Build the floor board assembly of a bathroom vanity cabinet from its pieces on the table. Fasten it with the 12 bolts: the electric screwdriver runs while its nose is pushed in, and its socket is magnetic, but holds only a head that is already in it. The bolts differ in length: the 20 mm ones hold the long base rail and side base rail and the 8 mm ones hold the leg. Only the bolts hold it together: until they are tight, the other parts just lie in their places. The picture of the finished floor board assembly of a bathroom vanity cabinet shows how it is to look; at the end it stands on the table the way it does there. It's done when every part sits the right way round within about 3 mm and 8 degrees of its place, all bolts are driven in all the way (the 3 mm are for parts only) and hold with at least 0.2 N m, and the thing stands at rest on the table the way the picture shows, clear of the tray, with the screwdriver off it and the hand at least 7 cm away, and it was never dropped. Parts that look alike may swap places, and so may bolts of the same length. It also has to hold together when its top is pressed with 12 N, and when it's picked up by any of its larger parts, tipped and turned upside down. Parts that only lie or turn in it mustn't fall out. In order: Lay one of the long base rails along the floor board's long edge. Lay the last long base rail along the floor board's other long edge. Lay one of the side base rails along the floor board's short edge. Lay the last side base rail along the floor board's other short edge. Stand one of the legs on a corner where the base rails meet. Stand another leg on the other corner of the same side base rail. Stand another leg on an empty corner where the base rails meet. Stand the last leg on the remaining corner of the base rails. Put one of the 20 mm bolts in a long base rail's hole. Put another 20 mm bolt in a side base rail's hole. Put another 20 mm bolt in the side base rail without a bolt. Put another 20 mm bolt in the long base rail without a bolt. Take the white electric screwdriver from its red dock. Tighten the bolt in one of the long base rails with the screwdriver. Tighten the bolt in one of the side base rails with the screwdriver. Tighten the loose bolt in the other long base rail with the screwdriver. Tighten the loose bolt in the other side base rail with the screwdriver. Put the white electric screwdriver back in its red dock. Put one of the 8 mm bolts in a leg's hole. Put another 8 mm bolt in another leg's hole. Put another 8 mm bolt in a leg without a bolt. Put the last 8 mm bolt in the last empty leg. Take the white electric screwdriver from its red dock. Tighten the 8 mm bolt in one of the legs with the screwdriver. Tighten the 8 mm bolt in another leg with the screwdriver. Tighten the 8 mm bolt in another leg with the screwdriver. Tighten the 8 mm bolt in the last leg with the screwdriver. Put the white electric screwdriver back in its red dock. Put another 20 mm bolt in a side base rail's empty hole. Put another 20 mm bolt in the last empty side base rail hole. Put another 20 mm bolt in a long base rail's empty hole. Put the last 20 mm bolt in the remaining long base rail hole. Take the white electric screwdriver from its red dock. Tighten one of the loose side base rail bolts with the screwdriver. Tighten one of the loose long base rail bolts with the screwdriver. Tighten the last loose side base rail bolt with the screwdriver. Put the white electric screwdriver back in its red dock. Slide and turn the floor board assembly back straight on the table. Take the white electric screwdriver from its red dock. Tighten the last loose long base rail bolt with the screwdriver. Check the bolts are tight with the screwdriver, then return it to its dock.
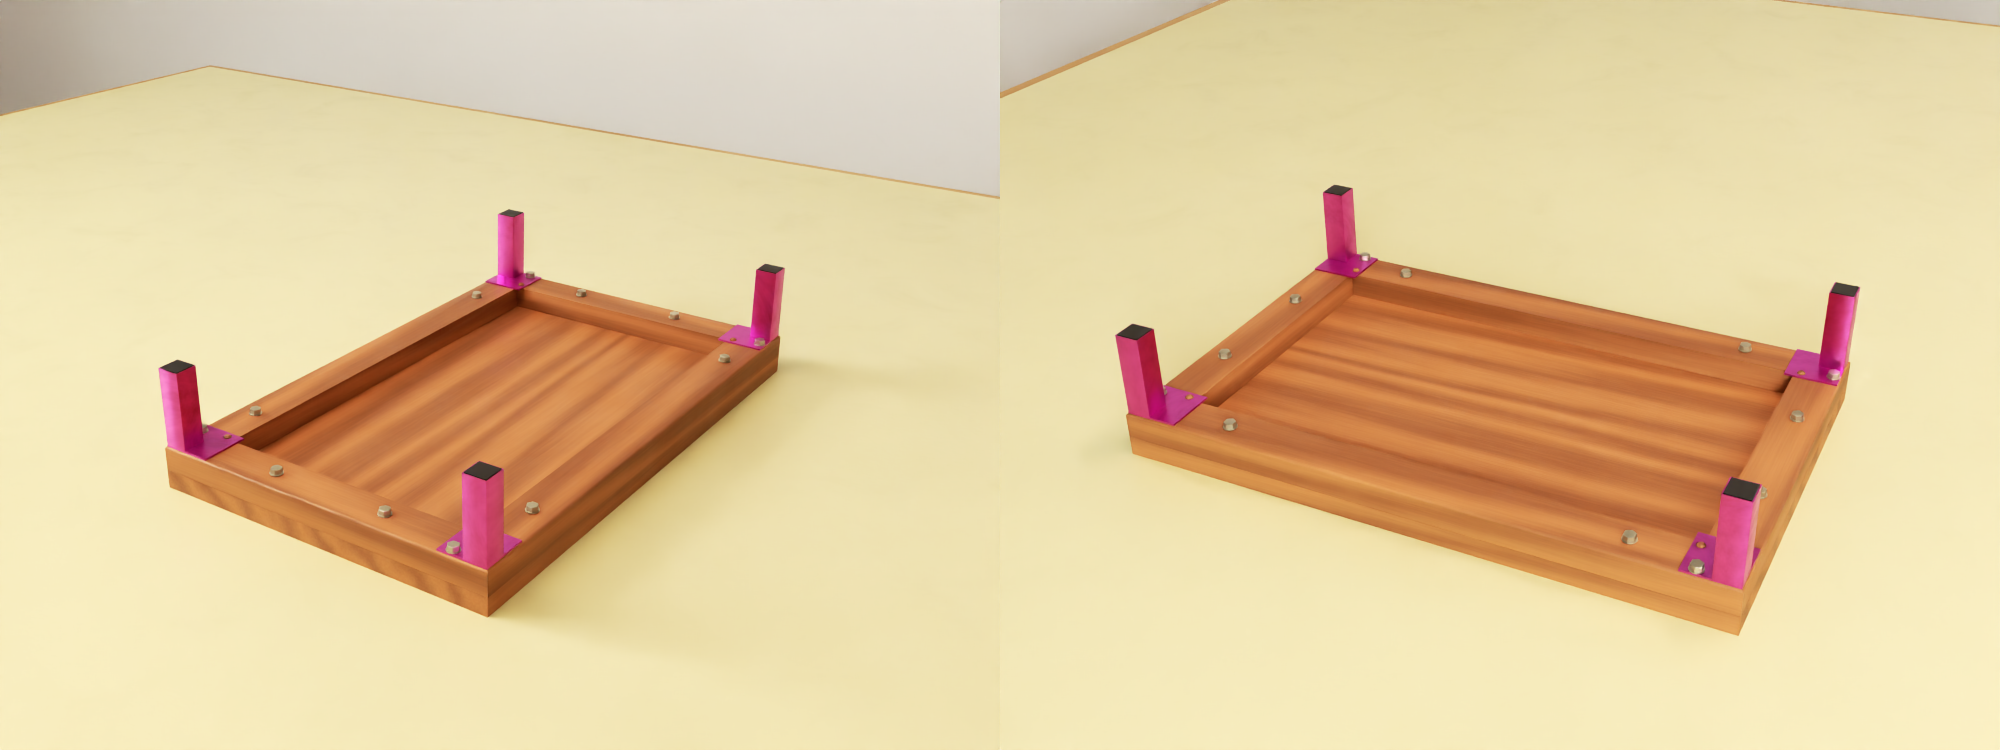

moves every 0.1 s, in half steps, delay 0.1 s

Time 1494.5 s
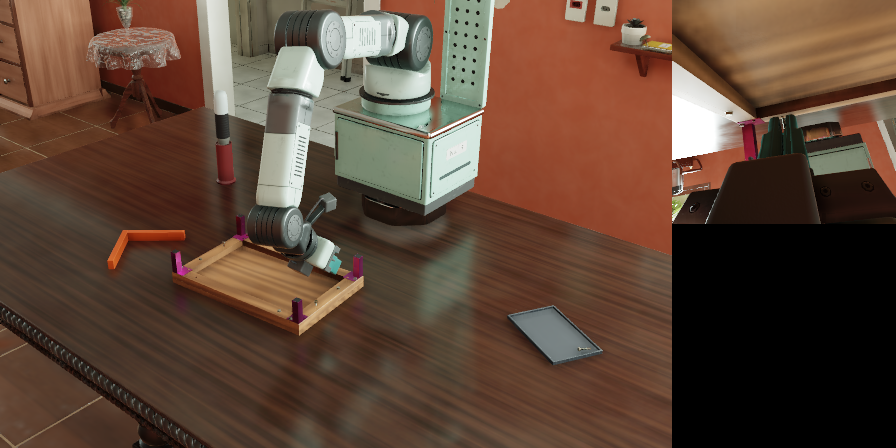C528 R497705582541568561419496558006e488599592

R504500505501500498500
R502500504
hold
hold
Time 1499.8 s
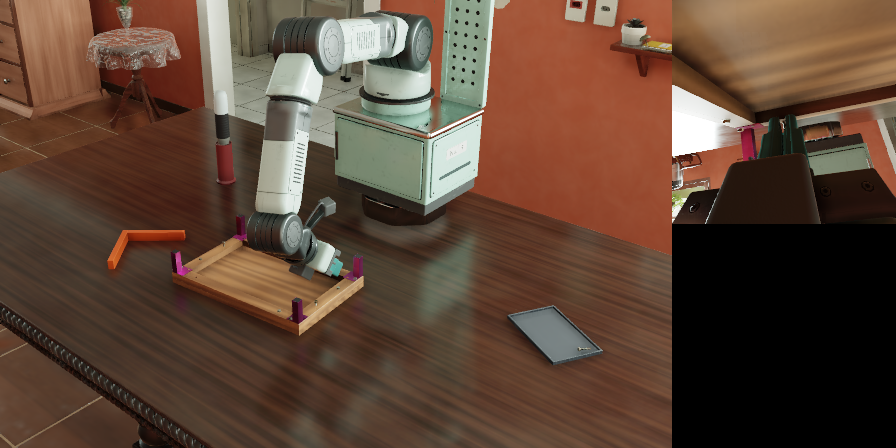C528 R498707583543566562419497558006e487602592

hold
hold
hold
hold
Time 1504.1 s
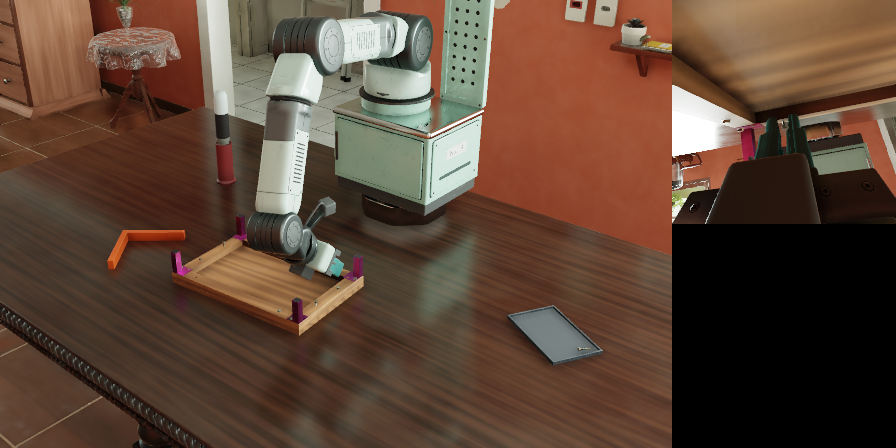C528 R498707583543566562419497558011e487602592

R499486497
R501476491498498499500
R506466487495496497500
R514464478490490493500
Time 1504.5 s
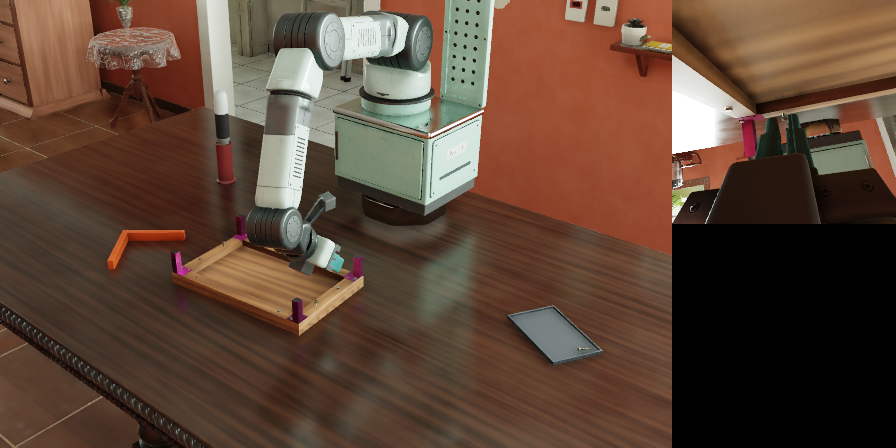C528 R498703582542566562418498558011e487600592

R521468471486486488500
R531474463481482485500
R538478460476480482500
R541484460476478482500
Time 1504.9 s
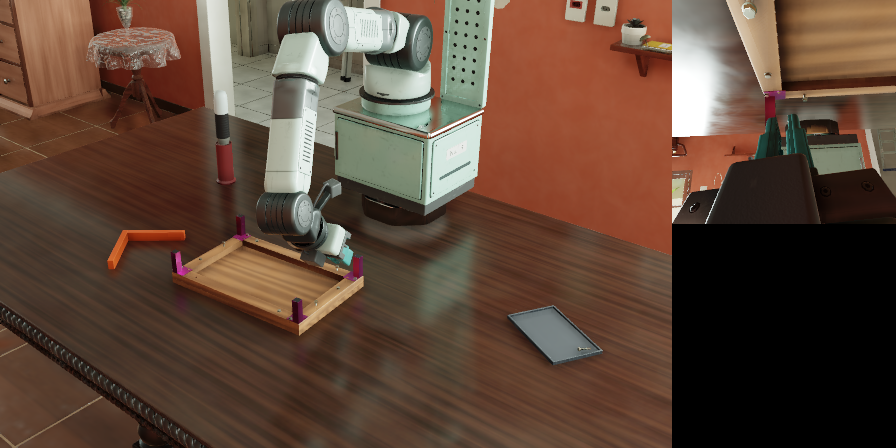C528 R503697575542570559413512548011e489594593

R542490458477476480500
R542494458479476481500
R543496459476478482503
R544498462476478482500
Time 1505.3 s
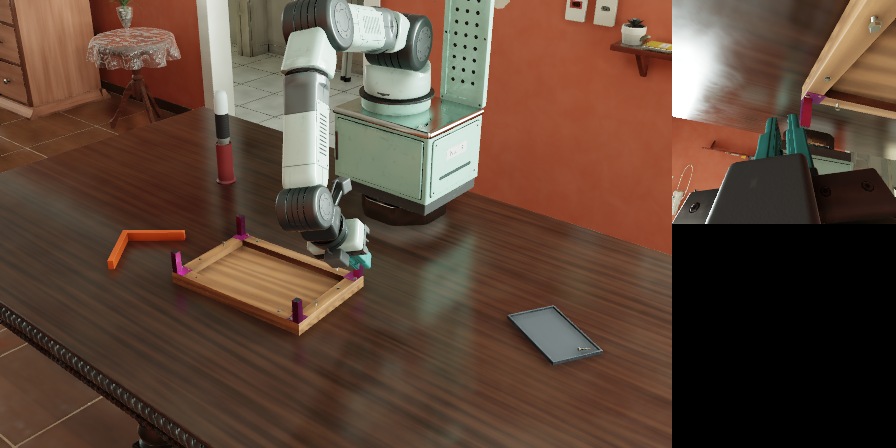C528 R512695567542573554409530529011e491593592

R543498464478478483500
R545498465478476483496
R547498464477476485500
R547500464477476485500
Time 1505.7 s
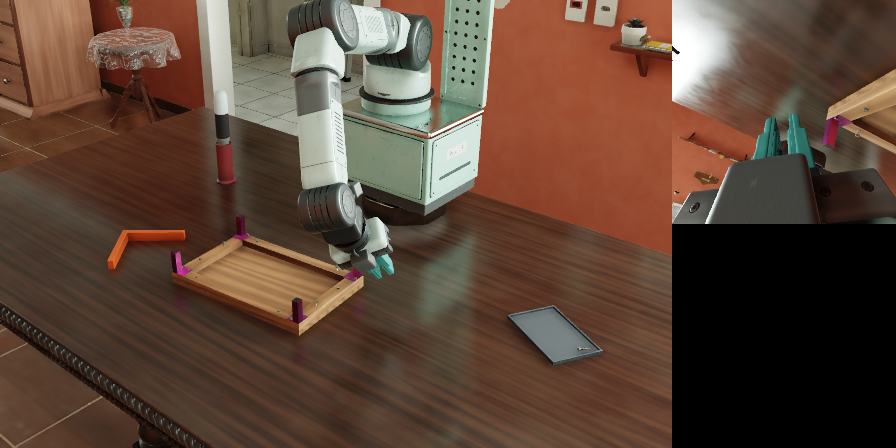C528 R521694559542576549411545508010e493594591

R547500464477476485500
R548500467477476485500
R550502468477476485500
R550502468477474485500
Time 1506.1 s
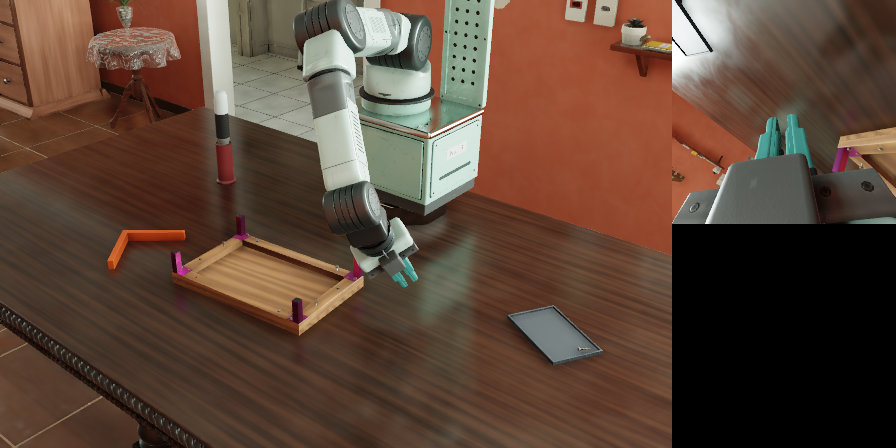C528 R531694552543580543417553484010e496595589

R550500468477474485500
R551500469477476485500
R553502470477476485500
R555502471475474486500
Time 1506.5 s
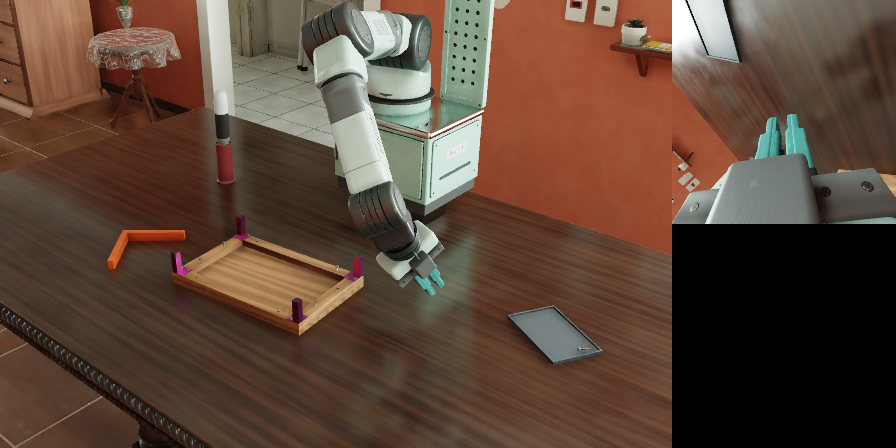C528 R541695545544581537428557460010e499597587

R556500472475474486500
R556498472477474487500
R558498473477474487500
R560500474475474486500
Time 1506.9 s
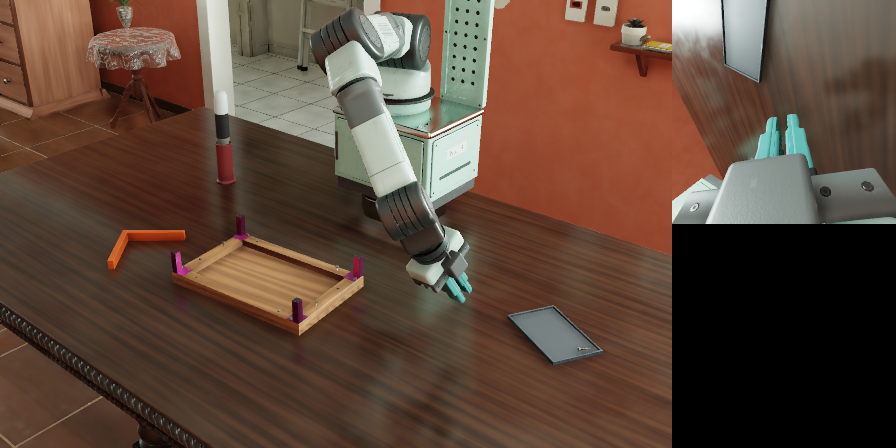C528 R553694539545583532443555438010e503600585

R557502478475474486500
R557502478474474488500
R556502477476474489500
R556504480476474489500
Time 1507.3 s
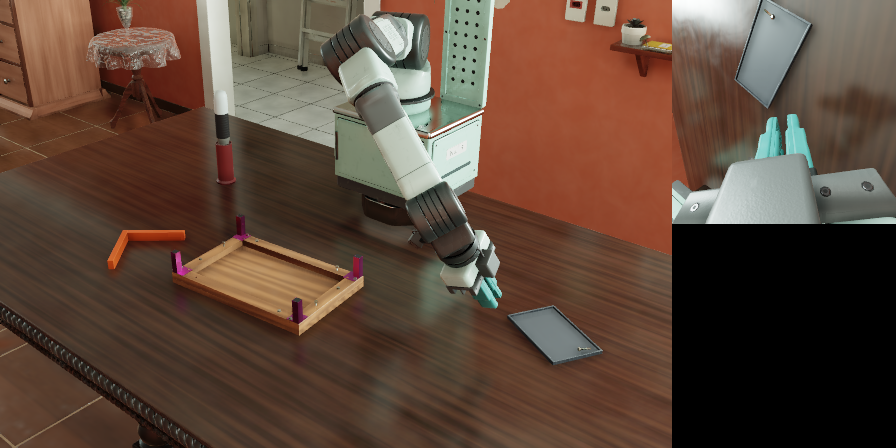C528 R565695534547584526462546420010e508603583

R558506481476474489500
R559506483476474489500
R561506483474474488500
R561506483474474488500
